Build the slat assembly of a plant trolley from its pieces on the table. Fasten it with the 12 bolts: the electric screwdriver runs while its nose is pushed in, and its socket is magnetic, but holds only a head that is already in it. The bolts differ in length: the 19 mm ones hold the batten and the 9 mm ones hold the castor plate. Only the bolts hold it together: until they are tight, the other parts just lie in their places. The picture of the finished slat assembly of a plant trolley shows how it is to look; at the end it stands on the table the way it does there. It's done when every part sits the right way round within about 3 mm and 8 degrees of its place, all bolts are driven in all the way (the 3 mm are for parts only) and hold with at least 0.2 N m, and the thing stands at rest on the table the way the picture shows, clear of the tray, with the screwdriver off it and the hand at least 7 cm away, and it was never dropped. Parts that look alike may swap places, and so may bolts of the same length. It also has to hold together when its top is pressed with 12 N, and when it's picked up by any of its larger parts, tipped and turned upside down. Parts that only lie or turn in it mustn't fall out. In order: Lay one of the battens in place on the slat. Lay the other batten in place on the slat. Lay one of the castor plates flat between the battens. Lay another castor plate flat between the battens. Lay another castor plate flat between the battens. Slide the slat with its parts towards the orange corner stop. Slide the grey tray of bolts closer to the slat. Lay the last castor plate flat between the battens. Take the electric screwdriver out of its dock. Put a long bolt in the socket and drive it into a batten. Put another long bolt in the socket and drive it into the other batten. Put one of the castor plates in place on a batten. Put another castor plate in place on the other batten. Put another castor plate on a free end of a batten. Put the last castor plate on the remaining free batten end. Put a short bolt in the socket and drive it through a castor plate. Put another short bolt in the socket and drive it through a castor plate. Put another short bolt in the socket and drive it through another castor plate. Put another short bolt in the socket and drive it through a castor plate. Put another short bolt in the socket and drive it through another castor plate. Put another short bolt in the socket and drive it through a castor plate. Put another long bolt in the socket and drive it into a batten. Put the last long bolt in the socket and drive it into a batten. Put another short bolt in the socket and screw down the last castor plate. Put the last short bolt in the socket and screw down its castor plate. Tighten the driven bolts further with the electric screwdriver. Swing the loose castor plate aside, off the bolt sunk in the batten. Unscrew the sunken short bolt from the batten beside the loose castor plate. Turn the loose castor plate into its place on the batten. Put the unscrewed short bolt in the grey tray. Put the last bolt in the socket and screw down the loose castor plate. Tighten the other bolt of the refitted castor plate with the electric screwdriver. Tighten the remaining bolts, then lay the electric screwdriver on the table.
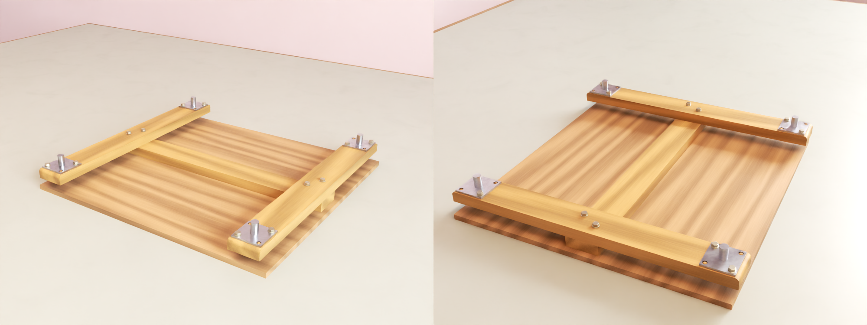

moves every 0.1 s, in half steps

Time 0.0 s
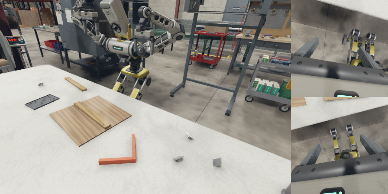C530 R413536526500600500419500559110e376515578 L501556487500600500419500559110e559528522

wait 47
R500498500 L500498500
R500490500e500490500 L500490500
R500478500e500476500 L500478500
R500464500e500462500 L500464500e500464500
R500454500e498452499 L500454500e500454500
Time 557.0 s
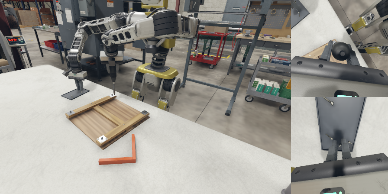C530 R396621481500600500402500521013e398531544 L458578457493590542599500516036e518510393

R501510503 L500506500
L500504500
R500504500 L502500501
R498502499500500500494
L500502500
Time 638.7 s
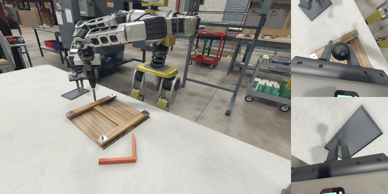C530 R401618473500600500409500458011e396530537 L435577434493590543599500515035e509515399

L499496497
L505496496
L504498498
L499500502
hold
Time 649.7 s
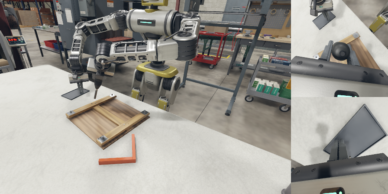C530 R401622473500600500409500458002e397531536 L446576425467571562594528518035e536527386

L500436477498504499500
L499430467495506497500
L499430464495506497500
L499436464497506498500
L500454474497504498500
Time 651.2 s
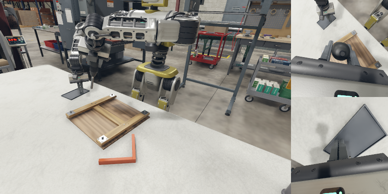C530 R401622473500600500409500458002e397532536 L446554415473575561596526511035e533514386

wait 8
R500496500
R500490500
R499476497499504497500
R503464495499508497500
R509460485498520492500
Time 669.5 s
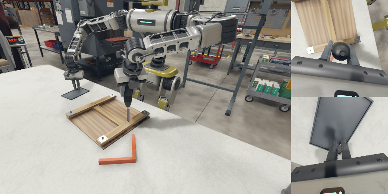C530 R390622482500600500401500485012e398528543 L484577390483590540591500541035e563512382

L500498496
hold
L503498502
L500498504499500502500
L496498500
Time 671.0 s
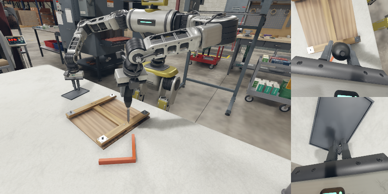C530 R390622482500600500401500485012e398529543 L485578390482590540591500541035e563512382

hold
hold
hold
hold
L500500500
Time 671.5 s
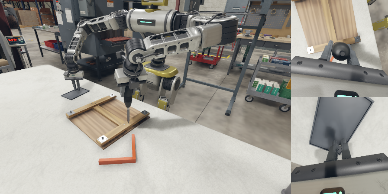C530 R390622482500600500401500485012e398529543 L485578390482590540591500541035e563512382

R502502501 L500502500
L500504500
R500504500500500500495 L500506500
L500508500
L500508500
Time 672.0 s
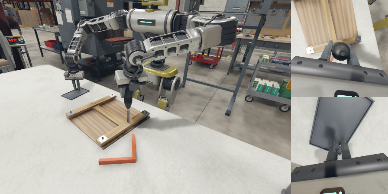C530 R390622483500600500401500485012e398529543 L485579390482590540591500541035e563513382

L498506499
L500506500
L500508500
L500510500
L500512500
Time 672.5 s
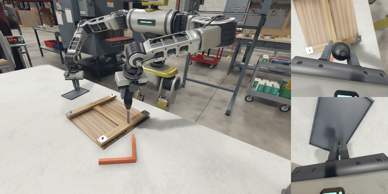C530 R390622483500600500401500485006e398529543 L485580390482590540591500541035e563514382

R500502500500500500497 L500514500
hold
L500512500
R500502500500500500507
hold
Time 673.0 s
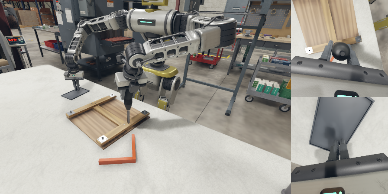C530 R390622483500600500401500485006e398529543 L485581390483590540591500541035e563514382

L499512502
hold
hold
hold
hold
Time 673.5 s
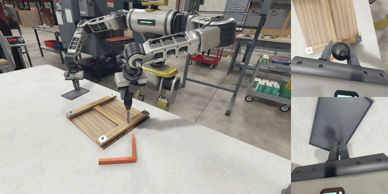C530 R390622483500600500401500485006e398529543 L485581390483590540591500541035e563514382

hold
L500512500
hold
hold
hold
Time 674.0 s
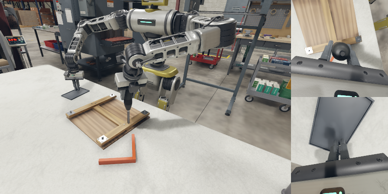C530 R390622483500600500401500485006e398529543 L485581390483590540591500541035e563514382

hold
L500512500
hold
L500512500
hold
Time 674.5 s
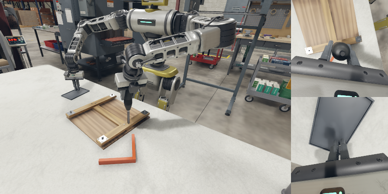C530 R390622483500600500401500485006e398529543 L485581390483590540591500541035e563514382

L500512500
hold
L500512500
hold
L500512500
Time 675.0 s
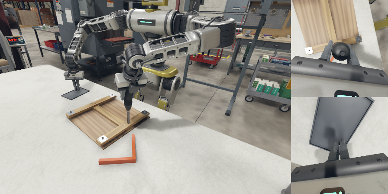C530 R390622483500600500401500485006e398529543 L485582390483590540591500541035e563515382

hold
hold
hold
hold
hold
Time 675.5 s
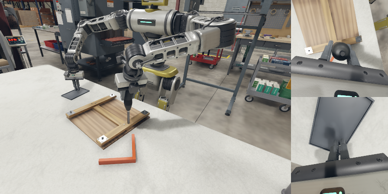C530 R390622483500600500401500485006e398529543 L485582390483590540591500541035e563515382

L500512500
hold
hold
L500512500
hold
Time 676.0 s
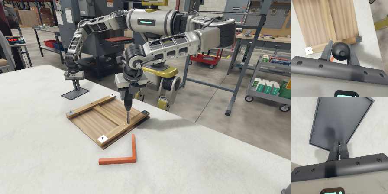C530 R390622483500600500401500485006e398529543 L485582390483590540591500541035e563515382

L500514500
hold
hold
hold
hold
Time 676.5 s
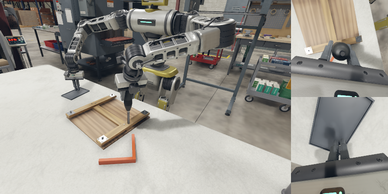C530 R390622483500600500401500485006e398529543 L485582390483590540591500541035e563515382

L500514500
hold
L499514502
hold
hold
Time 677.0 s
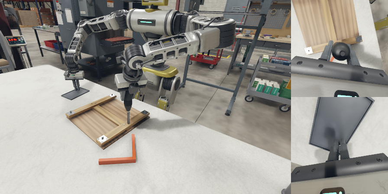C530 R390622483500600500401500485006e398529543 L485582390483590540591500541035e562515382

hold
hold
hold
hold
hold
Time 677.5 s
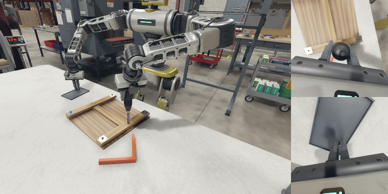C530 R390622483500600500401500485006e398529543 L485582390483590540591500541035e562515382

hold
hold
hold
hold
hold
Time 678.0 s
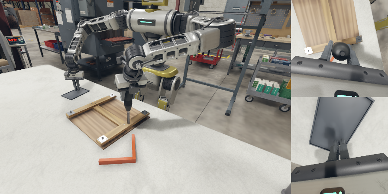C530 R390622483500600500401500485006e398529543 L485582390483590540591500541035e563515382

hold
hold
hold
hold
hold
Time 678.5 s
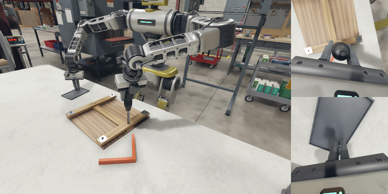C530 R390622483500600500401500485006e398529543 L485582390483590540591500541035e562515382

hold
hold
hold
L500508500
R498496499 L500502500
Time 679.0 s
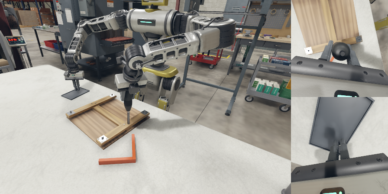C530 R390622483500600500401500485006e398529543 L485582390483590540591500541035e563515382

R500492496500496500500 L503496499500500504500
R502486489500482500500 L512496496503500511500
R507488481500466500500 L524498491508500521500
R513494475500450500500 L533500488510500530500e567514513
R514500473500446500500 L539502486512500533500
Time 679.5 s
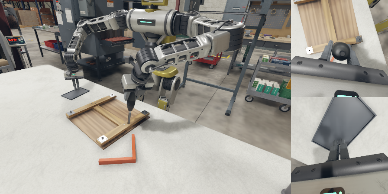C530 R391620480500600500405500468006e398528541 L488581388473586543591508541035e573517383

R508508479500460500500 L540506485512500533500
R505514489500478500500 L536506484512500531500
R503512495499490502500 L525502490508500521500
R500510500499498502514 L513496494503500511500
R501506503500500500506 L506488499
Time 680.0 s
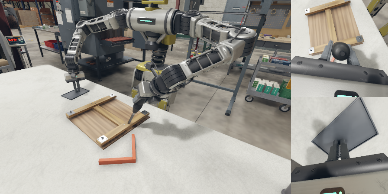C530 R393622476499600500417499445020e397530538 L497583385452571551586527543035e585522388

L503482499
R498502499 L499474502
L495466504500502500500
L486458510500504500500
R498500499 L473456516500504500500
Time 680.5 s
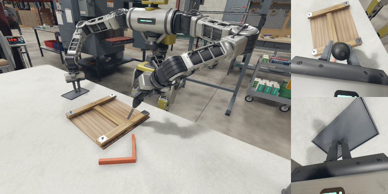C530 R393622476500600500417500444012e397530538 L496575386452572551587528542035e586519388

R498494499 L455458527500508500500e467484484
R497488501500500500503 L438464535500512500500
R495484509 L428468540498514499500
R491484515500500500495 L423472544498514499500
R487490520 L422474543498514499500e422488485
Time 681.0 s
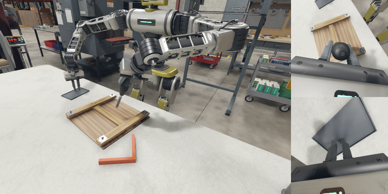C530 R392619478500600500417500444011e397529540 L480566395459573555591527532035e572517383

R487496518 L423474544498514499500
R493500512 L422470546497512501500
L423470549497514501500e417486498
L424466547498514499500
L428470545498514499500
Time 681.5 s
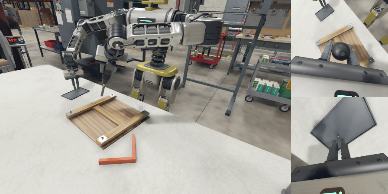C530 R391618480500600500417500444010e398527542 L460559408467574559595526519035e549513382

L434474539498512499500
L445480532498510499500e435486514
L462486524499506502500
L478490512
L492494505
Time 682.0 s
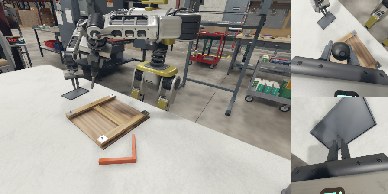C530 R390618480500600500417500444010e398527542 L447555416472575560596526512035e534511385

hold
hold
L500500500
L500500500501502498500
hold
L500498500500500500500
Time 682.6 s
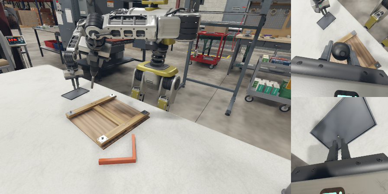C530 R390618480500600500417500444010e398527542 L447554416473575561596525511035e533511386

hold
hold
hold
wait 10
R504496493500496500500
R509492485500490500500
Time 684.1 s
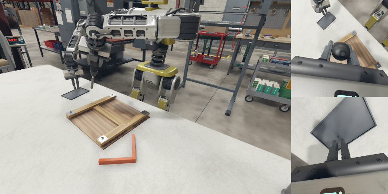C530 R391618480500600500417500444010e398527542 L447554416473575560596526511035e534511385

R519486469498480499500
R531480458500470500500
R537474452500466500500
R539472449500464500500
R531478458500472500500
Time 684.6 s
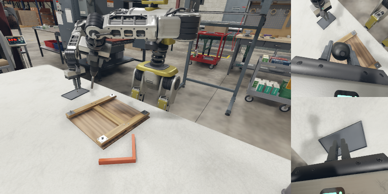C530 R398613469500600500435500424010e396529535 L447554416473575560596526511035e534511385

R520486472500482500500
R508494486500490500500
hold
hold
hold
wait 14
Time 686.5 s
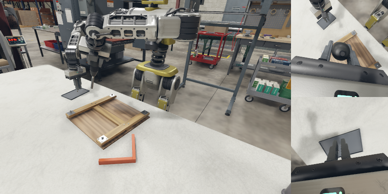C530 R401611465500600500442500419010e396529532 L447554416473575560596526511035e534511385

R500498500500504500500
R499498502500512500500
R498500503500524500500
R496500507500540500500
R494500510500554500500
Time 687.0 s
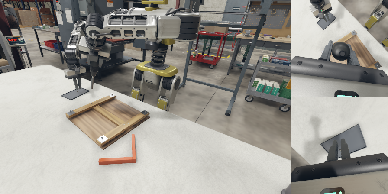C530 R400611466500600500425500434010e396529533 L447554416473575560596526511035e534511385

R493500512500564500500
R491500511500572500500
R491498511500574500500e501494510
R491498511500574500500
R491498511500574500500
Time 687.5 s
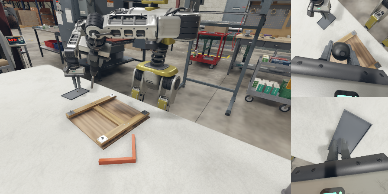C530 R398611469500600500400500494010e397529536 L447554416473575560596526511035e534511385

R492498514500576500500
R492498514500576500500
R493498512500574500500
R491500511500574500500
R490502513500574500500
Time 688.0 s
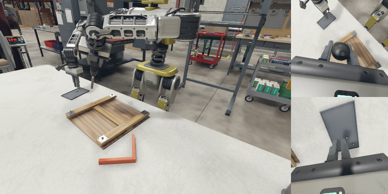C530 R396610472500600500419500559010e397529539 L447554416473575560596526511035e534511385

R491500511500574500500
R493502512500574500500e500494507
R493502512500574500500
R491502511500576500500
R493504512500576500500
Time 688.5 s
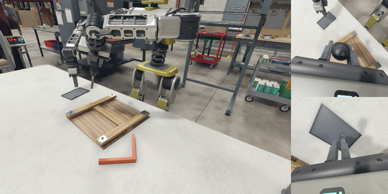C530 R394611475500600500475500597010e398528542 L447554416473575560596526511035e534511385

R491504511500574500500
R491502511500574500500
R490502513500574500500
R490502513500574500500
R493504512500570500500
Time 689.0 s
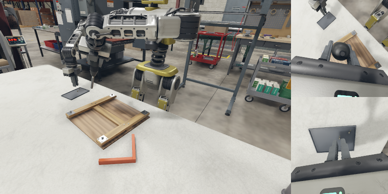C530 R391612478500600500535500594010e399528544 L447554416473575560596526511035e534511385

R494510510502562501500
R494518506502548501500
R496526502500530500500e498504492
R499526502500516500500
R500520500
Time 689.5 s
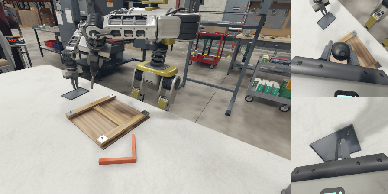C530 R390617480500600501568499573010e399529543 L447554416473575560596526511035e534511385

R502516501
hold
hold
hold
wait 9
R500504500500498500500
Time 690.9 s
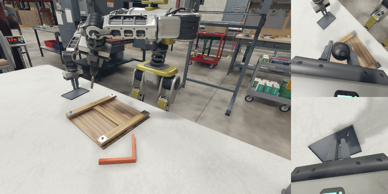C530 R390619480500600501568499573010e399530543 L447554416473575560596526511035e534511385

R498512499499494502500
R498516499500494500500
R500514500500496500500
R500510500
R500506500
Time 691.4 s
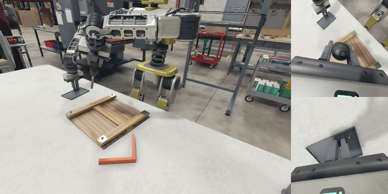C530 R390622480500600500565500576010e399532542 L447554416473575560596526511035e534511385

hold
R500502500500500500490
hold
hold
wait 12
R502498501
